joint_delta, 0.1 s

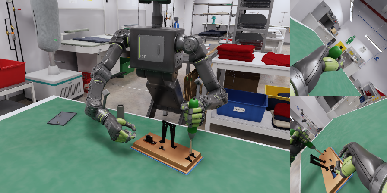R joints 58 -3 -61 34 119 -49 -3, 553 167 88, -51 78 -37, 86 49 -13, 4, tips 17 33 106, 18 61 108, 7 43 74, -10 40 66, -21 39 60. L joints 1 33 1 107 -26 -17 143, 568 345 223, 85 -52 5, -51 -85 -13, 0, tips 35 -63 103, 20 -36 70, 6 -35 70, -9 -31 65, -22 -30 63. Torso joints 390. Base. Camera 1270 567 562, -83 -42 -36, -46 89 1

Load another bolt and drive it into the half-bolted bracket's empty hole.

R500499500498500499499501t500500500i500500500m500500500r500499500l500500500 L501492502494495507499500t499498498i501492486m500488489r499488488l500490485 B500500500
